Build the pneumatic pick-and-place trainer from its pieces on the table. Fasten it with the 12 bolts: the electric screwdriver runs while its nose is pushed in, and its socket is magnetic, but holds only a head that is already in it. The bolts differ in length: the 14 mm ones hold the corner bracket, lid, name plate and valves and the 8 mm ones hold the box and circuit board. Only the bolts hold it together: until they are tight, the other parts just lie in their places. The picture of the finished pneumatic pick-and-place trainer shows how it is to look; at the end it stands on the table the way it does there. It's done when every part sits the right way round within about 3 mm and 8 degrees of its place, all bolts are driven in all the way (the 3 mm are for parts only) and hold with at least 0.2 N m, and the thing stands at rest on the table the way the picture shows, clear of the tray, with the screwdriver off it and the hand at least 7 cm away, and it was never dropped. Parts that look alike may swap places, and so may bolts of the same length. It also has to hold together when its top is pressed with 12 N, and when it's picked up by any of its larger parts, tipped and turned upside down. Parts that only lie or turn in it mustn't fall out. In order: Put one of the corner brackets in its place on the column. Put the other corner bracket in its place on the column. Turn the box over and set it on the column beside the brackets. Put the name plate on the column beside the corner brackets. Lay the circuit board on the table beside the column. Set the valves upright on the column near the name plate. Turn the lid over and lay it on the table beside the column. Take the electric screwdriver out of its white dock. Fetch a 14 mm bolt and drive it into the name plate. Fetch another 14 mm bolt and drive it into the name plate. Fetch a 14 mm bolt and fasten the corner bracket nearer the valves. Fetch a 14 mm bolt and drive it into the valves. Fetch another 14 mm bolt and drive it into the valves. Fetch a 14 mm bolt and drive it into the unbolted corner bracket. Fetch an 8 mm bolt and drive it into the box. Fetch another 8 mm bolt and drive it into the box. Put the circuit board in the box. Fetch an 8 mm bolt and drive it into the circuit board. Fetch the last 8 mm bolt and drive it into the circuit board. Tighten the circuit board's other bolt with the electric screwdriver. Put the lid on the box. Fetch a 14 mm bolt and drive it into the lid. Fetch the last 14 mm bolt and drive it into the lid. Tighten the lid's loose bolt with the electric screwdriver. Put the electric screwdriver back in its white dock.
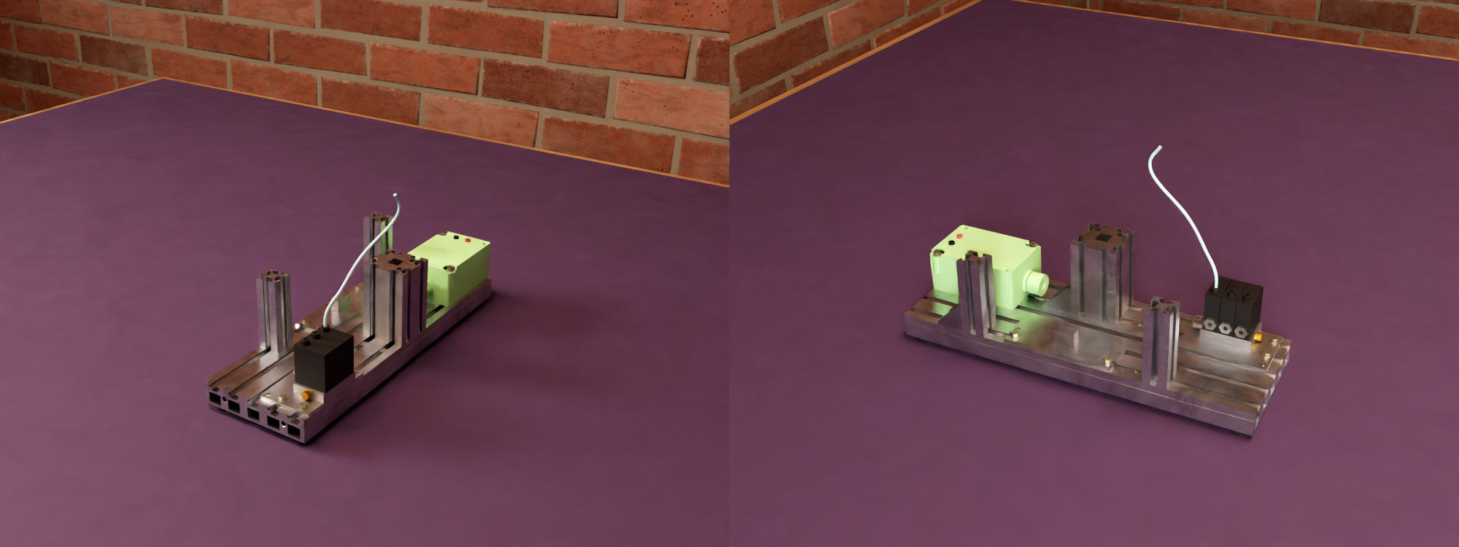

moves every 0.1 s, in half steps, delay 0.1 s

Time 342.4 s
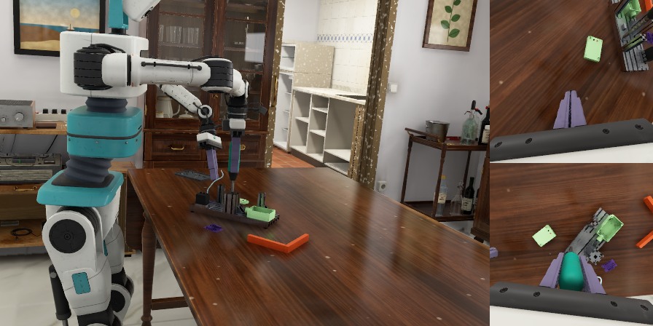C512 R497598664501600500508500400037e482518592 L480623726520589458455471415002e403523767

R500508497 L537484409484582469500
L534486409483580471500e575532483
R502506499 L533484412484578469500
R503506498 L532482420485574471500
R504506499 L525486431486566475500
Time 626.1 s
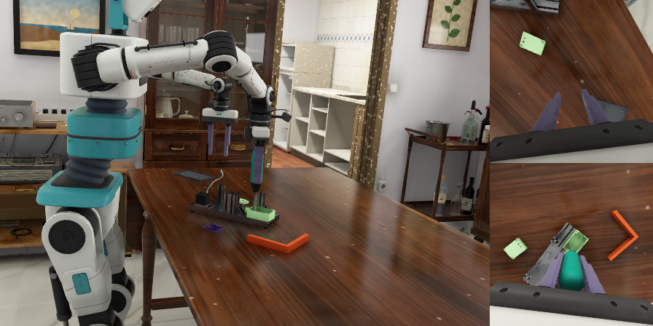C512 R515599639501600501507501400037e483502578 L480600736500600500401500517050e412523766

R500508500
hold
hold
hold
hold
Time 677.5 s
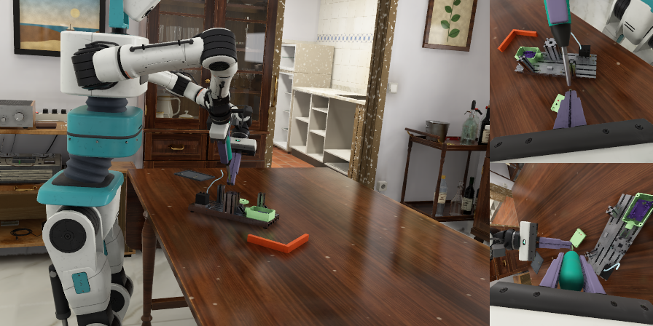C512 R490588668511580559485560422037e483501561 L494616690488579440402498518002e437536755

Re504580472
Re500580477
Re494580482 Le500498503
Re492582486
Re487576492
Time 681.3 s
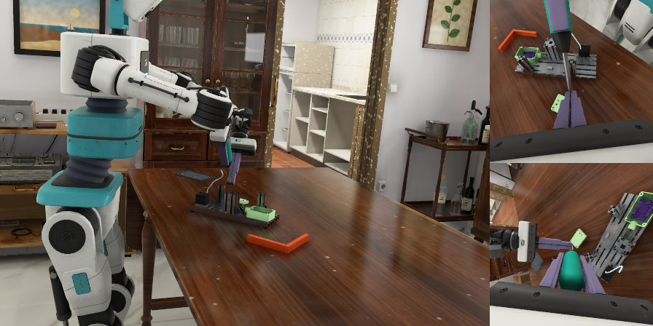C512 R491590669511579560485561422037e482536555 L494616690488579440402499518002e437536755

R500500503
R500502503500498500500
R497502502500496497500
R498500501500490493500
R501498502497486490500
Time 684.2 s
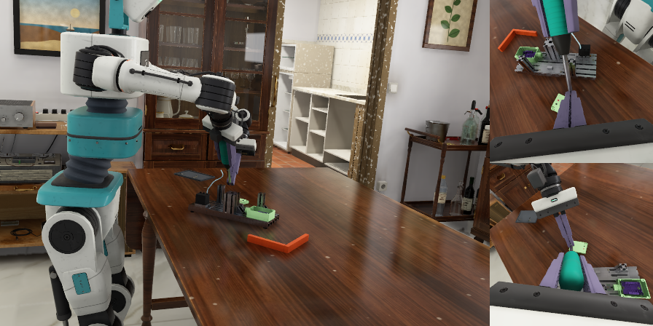C512 R491591670510579560581528449037e484527555 L494616690489580441402499518002e437536755

hold
hold
hold
R500496497500500500500 L500498503
R500488493 L502490509
R501478482498504501500 L501484517501496502500
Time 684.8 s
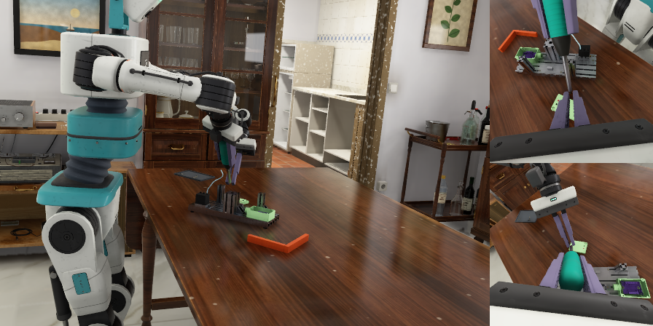C512 R491591669510580560581528448037e484527555 L494615690489579440402499518009e437536755

R513474468494512505500 L496484531507488502500
R531478454487520510500 L487490545512478503503
R549486442476532515500 L476502561518464507503
R565492433472542519500 L469510571523452507503
R571494428469546521500 L461514585526442508503
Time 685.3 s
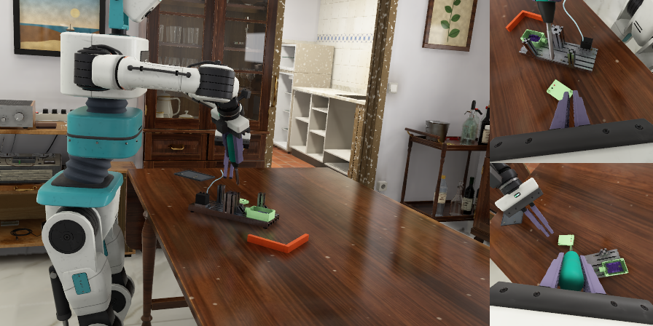C512 R501586655513589543562526426037e484518552 L490614704500587450401494490012e424529762

R575494423467548523500 L455516592529438508495
R573490422467550523500 L453514596528436511500
R569490425467548520500 L453514596525436513494
R560496434472542516500 L451514595521436514500
R547506446477534513500 L449514594518436514495
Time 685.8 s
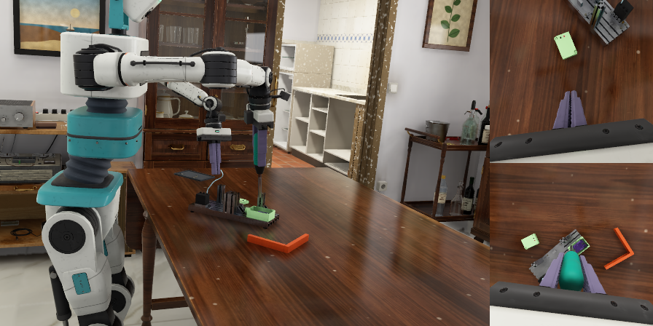C512 R519585637506599512523510403037e485513559 L479617727512596475421494439002e407523767

R531524464484524509500 L449512594516436515500
R517540479491514504500 L447512593514436515500
R507540490 L447514593511436514500
R502526499 L448514590508436514500
R500510500500500500500 L447514586507438512500
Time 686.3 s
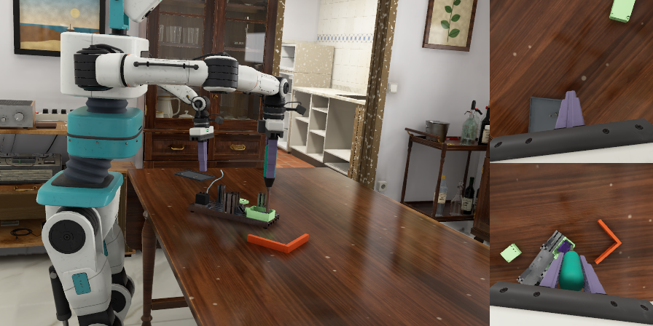C512 R525593630501600501507501400037e485515566 L465621753508600494472496404000e394519767

L450512576506444511500
L459508561503454510500
L471506547502464509500
L481504532502476503500
L489502518501488502500
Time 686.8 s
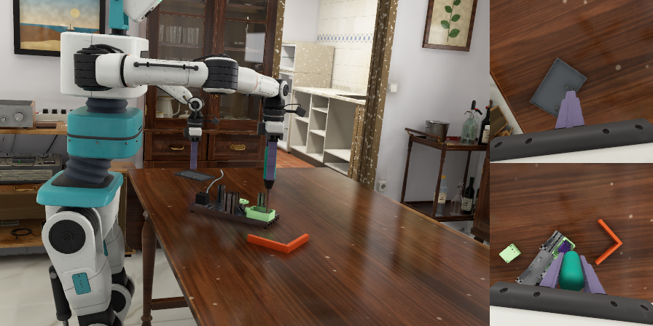C512 R525594630500600501507501400037e485516566 L454624771500600499518499402000e390517767

L494500509501496502500
R500498500
hold
hold
hold
hold
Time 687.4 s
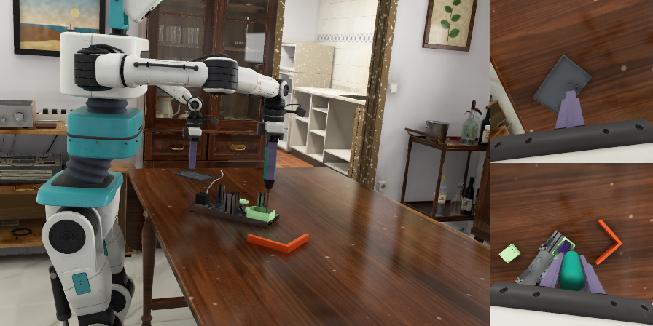C512 R525594630500600501507501400037e485516566 L453624772499600500520500402000e390517767

hold
hold
hold
hold
hold
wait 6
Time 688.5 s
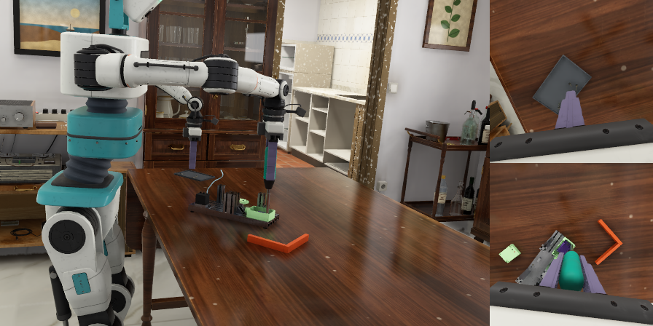C512 R525594630500600501507501400037e485516566 L453624772499600500520500402000e390517767

hold
hold
hold
hold
hold
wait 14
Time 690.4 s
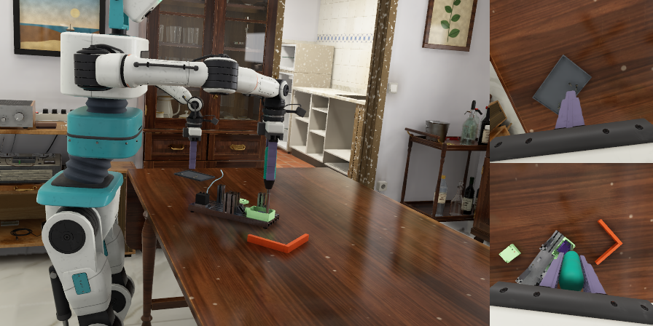C512 R525594630500600501507501400037e485516566 L453624772499600500520500402000e390517767

hold
hold
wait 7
R500502500 L500508500
R500508500 L503518500
R500510500 L504530502
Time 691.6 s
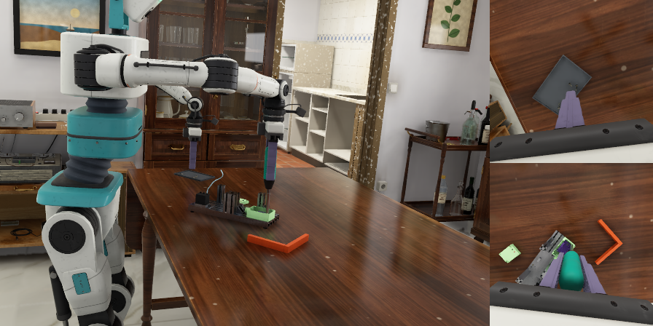C512 R525594630500600501507501400037e485516566 L453624772500600500520500402000e390517767

R501508502 L507538502
R500508500 L510528503
R500510500 L511514502
R500508500 L512504503
R500504500500500500500 L512498503500500500514
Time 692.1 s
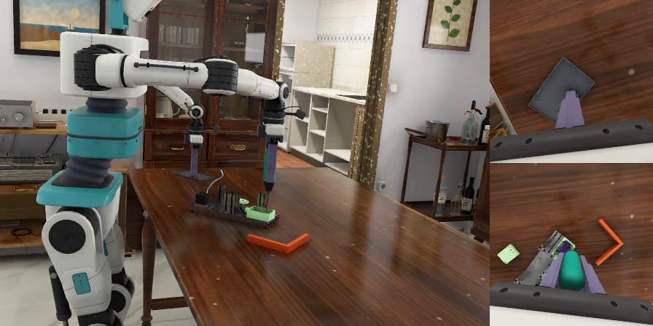C512 R525596630500600501507501400037e486517566 L455631772499600499520500402000e395520767

R500502500 L506482501500500500508
L497466500500500500509
L492462499
L492470499
L497484500
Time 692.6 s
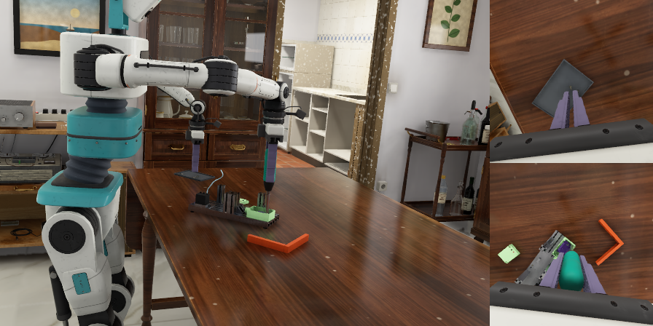C512 R525595630500600501507501400037e486517567 L456626772500600500520500402007e393518767

L500496500
hold
hold
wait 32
R502500499
R502496499
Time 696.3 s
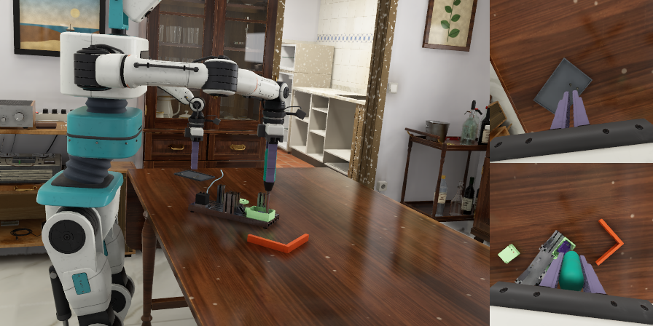C512 R525595630500600501507501400037e486517567 L455624772499600499520500402008e391518767

R502492499
R500490500
R500490500
hold
hold
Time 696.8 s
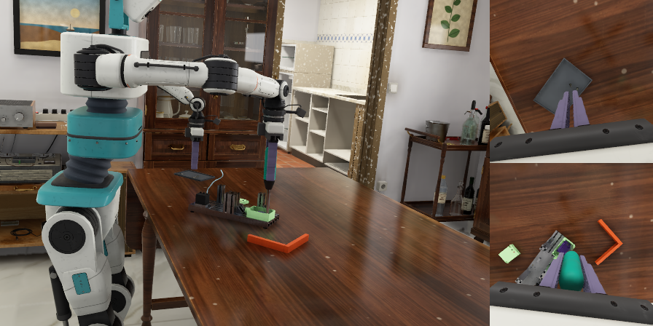C512 R525594630500600501507501400037e486517566 L455624772499600499520500402008e391518767

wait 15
R498498501
R498502501
R498508501
R500510500
R500508500
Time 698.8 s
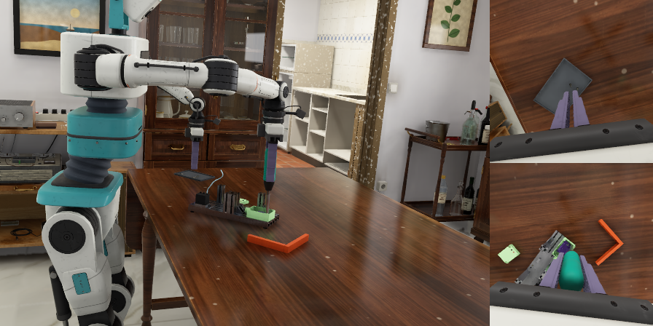C512 R525595630500600501507501400037e486517566 L455624772499600499520500402008e391518767

R500510500
R500510500
R500506500
R500502500
hold
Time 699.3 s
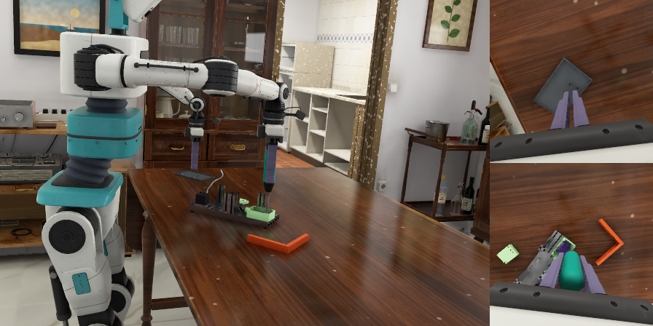C512 R525596630500600501507501400037e486518567 L455624772499600499520500402008e391518767

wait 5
R500500500
R500506500 L500502500500502500500
R500512500 L501504502500506500500
L501506502500506500500
R501508502 L501504502500504500500
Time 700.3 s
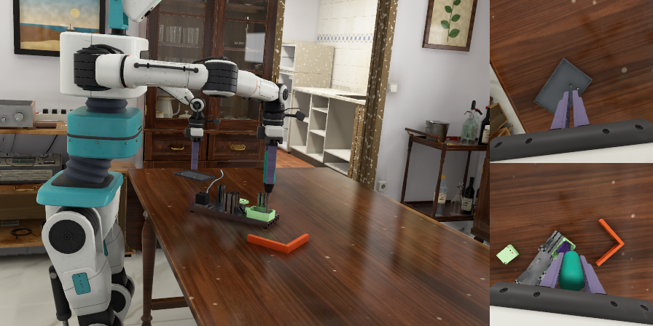C512 R525597630500600501507501400037e486518567 L455624773499600499517500401008e392518767

hold
R501508502
hold
hold
R498508501
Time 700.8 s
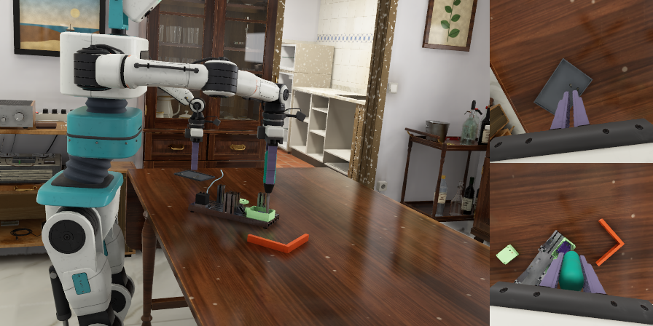C512 R525597630500600500507500400037e486518567 L455625773499600499516500401008e392518767

hold
hold
R499506498
hold
R500506497
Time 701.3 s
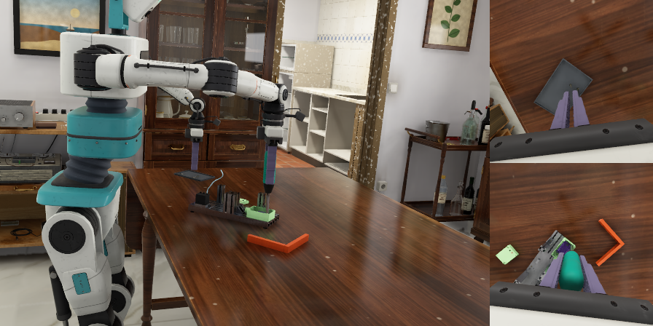C512 R525597630501600501507501400037e486518567 L455625773499600499516500401008e392518767

hold
R502506499
R503506500
hold
R501502502
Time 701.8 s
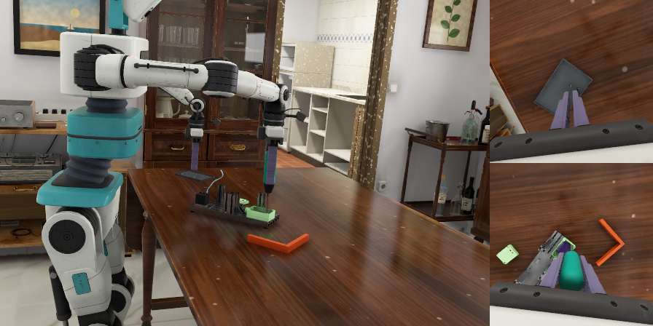C512 R525597630500600501507501400037e486518567 L455625773499600499516500401008e392518767

R500500500
hold
R500502500
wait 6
R500500500
R500496500
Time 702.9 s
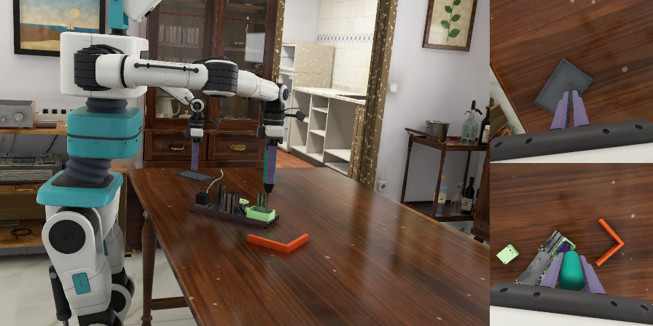C512 R525597630500600501507501400037e486518567 L455625773499600499516500401008e392518767

R501494502
hold
hold
hold
hold
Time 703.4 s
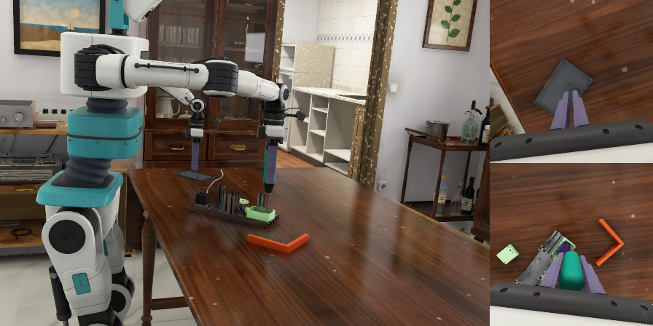C512 R525597630500600501507501400037e486518567 L455625773499600499516500401008e392518767

R500494500
hold
hold
hold
R500498500e500492500
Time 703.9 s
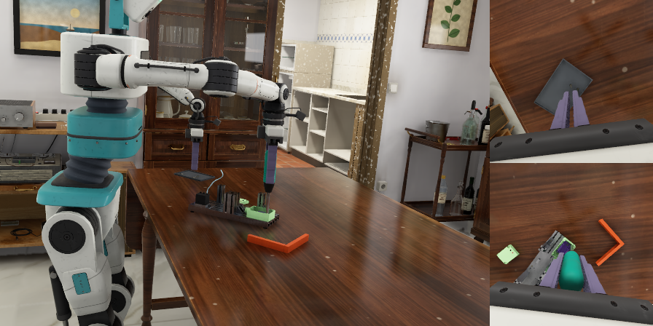C512 R525596630500600501507501400037e486518567 L455625773499600499516500401008e392518767

R500506500 Le497502500
R498510501
R498508501
hold
R500508500
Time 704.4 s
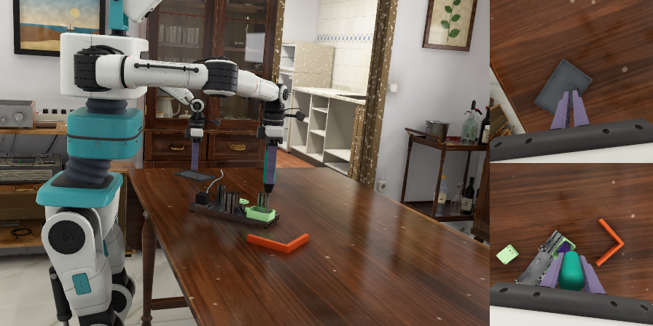C512 R525597630500600500507500400037e486518567 L455624773500600500516500401008e392518767

hold
hold
hold
R500506500
hold
